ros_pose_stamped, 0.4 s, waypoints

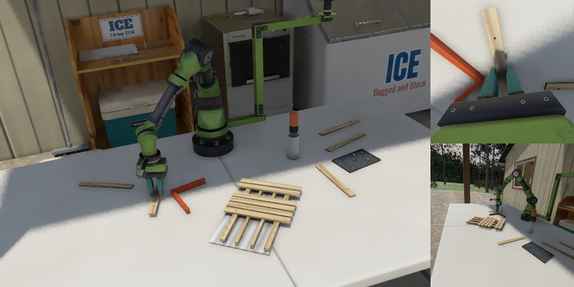R 264 -275 787, 0 0 -100, -31 -95 0, 22. Camera 1477 -346 1622, -85 20 -49, 27 96 -8
pose: {position: {x: 0.2639, y: -0.2755, z: 0.7871}, orientation: {x: 0.987, y: -0.159, z: 0.000, w: 0.000}}
gripper: {position: 0.0223}

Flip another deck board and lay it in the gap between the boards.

pose: {position: {x: 0.2763, y: -0.2475, z: 0.8115}, orientation: {x: 1.000, y: 0.018, z: 0.001, w: 0.001}}
gripper: {position: 0.0199}
